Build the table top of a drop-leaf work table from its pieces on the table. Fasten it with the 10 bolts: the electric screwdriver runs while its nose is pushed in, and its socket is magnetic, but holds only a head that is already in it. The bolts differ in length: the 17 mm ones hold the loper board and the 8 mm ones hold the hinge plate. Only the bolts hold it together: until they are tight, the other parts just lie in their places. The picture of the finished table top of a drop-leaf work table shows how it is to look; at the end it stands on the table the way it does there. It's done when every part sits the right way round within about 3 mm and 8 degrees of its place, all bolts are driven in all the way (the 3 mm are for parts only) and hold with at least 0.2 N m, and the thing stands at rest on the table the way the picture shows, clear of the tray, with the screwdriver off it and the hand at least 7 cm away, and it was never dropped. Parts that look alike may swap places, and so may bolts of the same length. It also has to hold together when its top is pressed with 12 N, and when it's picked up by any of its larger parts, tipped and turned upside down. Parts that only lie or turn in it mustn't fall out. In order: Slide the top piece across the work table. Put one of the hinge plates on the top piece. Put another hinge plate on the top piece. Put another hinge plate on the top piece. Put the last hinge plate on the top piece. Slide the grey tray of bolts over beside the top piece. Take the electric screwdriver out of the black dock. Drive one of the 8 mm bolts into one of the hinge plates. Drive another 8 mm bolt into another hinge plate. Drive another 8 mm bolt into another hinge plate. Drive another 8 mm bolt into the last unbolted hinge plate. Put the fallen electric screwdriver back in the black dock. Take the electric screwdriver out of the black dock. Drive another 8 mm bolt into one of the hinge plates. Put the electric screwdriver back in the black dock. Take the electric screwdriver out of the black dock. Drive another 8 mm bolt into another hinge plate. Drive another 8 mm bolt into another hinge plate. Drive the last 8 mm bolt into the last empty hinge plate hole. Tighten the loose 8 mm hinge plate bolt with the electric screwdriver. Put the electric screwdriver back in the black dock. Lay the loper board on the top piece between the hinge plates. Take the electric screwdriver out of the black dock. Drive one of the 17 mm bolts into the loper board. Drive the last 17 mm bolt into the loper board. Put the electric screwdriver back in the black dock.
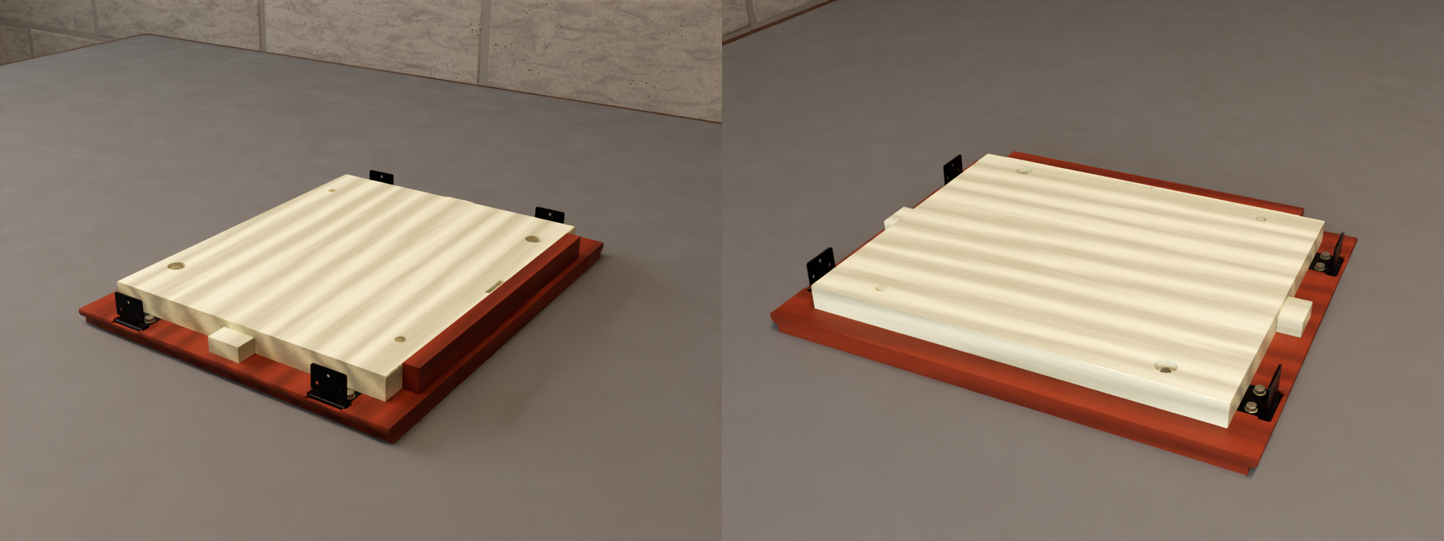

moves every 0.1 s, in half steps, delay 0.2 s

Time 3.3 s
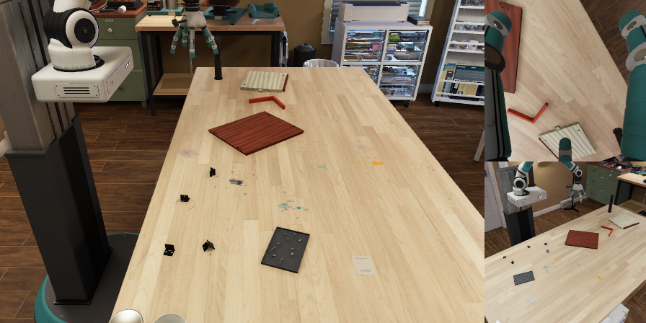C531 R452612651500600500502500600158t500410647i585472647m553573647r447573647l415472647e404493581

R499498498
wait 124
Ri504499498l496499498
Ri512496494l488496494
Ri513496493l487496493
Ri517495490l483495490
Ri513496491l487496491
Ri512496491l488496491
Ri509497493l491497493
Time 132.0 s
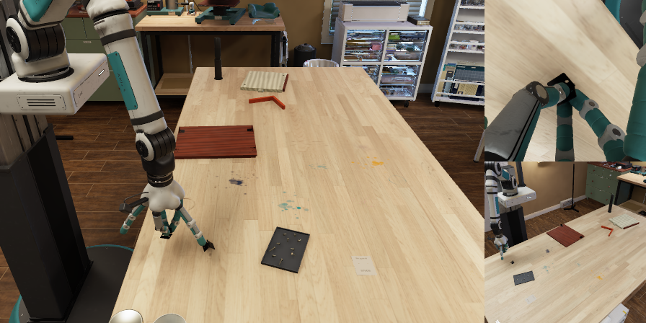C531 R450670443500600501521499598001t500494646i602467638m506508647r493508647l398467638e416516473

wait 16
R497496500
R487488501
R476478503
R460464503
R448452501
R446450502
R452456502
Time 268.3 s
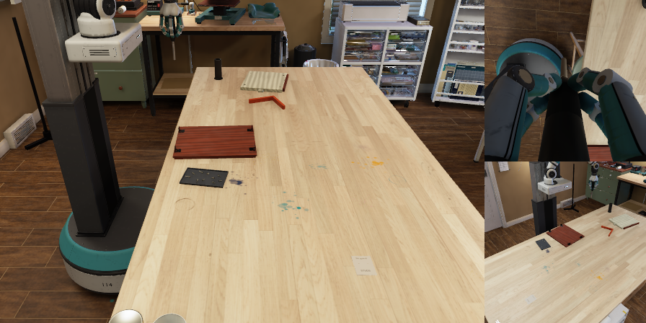C531 R416621752500600500563500422026t500480646i518494646m512516646r487518646l478492646e384493680

R524494400t499527482
R523494398497504500500t499527482
R523494398t499527482
R523494398499502498500t499527482
R524494400500502500500t499527482
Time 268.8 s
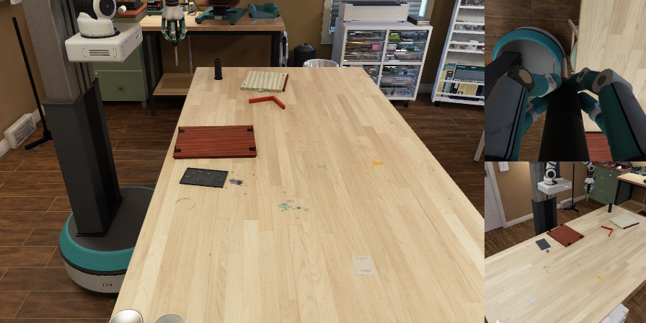C531 R422620725500600500561500421026t500480646i518494646m512516646r487518646l478492646e383485665

R524494400500504500500t499527482
R524494400499504498500t499527482
R523494398t499527482
R523494398497502500500t499527482
R524494400497504500500t499527482l536511473
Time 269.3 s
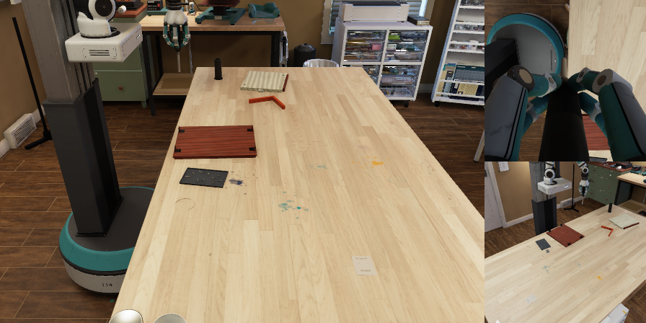C531 R429620698500600501558501419026t500480646i518494646m512516646r487518646l478492646e380481650

R524494400t499527482
R523494398499502498500t499527482
R524494397499504498500t499527482m481472475
R524494397497504500500t499527482
R524494397t499527482
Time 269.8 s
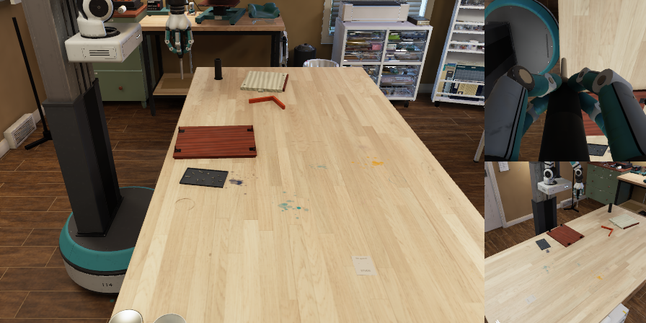C531 R435619671500600501556501417026t500480646i518494646m512516646r487518646l478493646e375479641

R525494398497502500500t499527482
R524494400497504500500t499527482
R523494398t499527482
R523494398499502498500t499527482
R524494397499504498500t499527482
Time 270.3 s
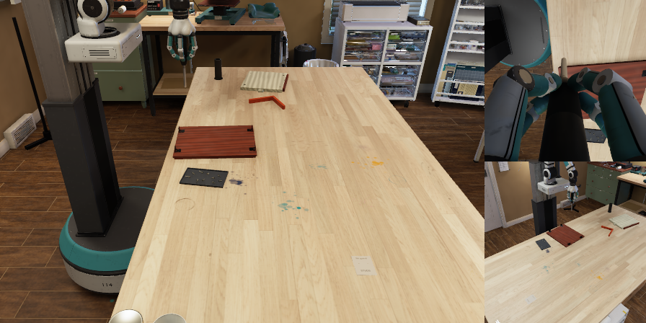C531 R442618644500600500554501416026t500480646i518494646m512516646r487518646l478493646e375479637

R524494397t499527482l536510473
R526494395497502500500t499527482
R524494397497504500500t499527482
R525494398t499527482
R524492400498502501500t499527482
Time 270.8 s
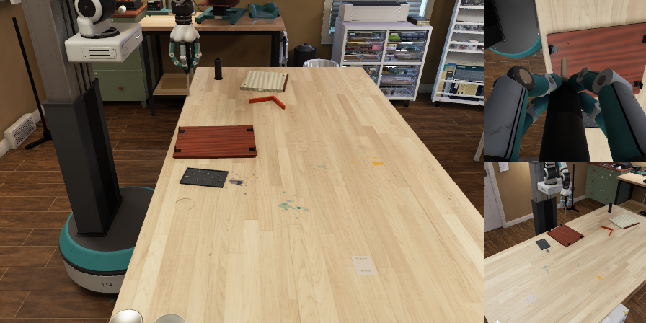C531 R448617616500600501551501414026t500480646i518494646m512516646r487518646l478493646e381480632

R524492397498502501500t499527482
R524494397497504500500t499527482
R524496397t499527482
R524494400497502500500t499527482
R524494400499504498500t499527482
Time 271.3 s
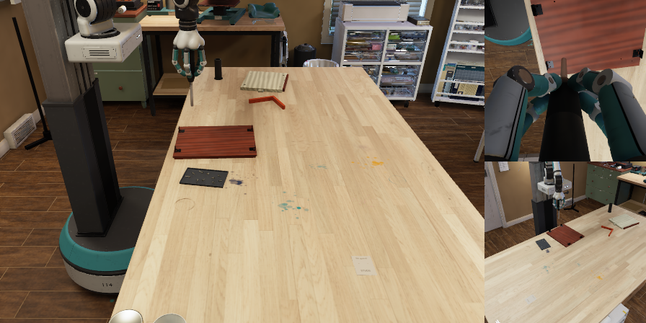C531 R455616589500600501549501413025t500480646i518494646m512516646r487518646l479493646e390483623

R524494400t499527482
R524494400498502501500t499527482
R524494402498504501500t499527482r520468472
R522494407t499527482
R517494413499502498500t499527482
